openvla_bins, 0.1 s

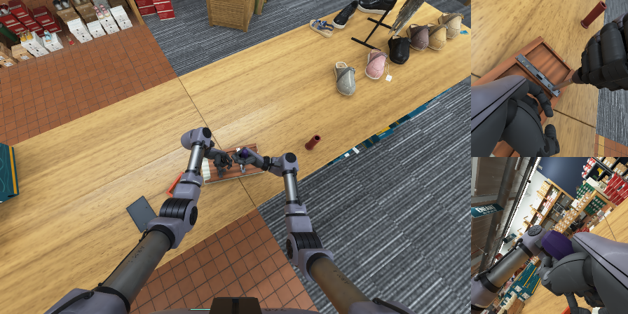R -18 25 709, -89 40 -22, -44 -87 22, 0, tips 35 64 102, 21 39 66, 5 38 66, -11 34 62, -26 31 59. L -41 66 820, 40 91 13, -49 33 -80, 3, tips 15 -33 109, 22 -60 110, 5 -44 74, -11 -40 66, -27 -38 59. Base. Head 0 69. Camera 1645, 0 -36 -93

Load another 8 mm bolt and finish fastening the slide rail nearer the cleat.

128 128 128 128 128 128 0 128 128 128 128 128 128 128 128 128 128 128 128 128 128 128 128 128 128 128 128 128 8 128 128 128 128 128 128 128 128 128 128 128 128 128 128 128 128 128 128 128 128
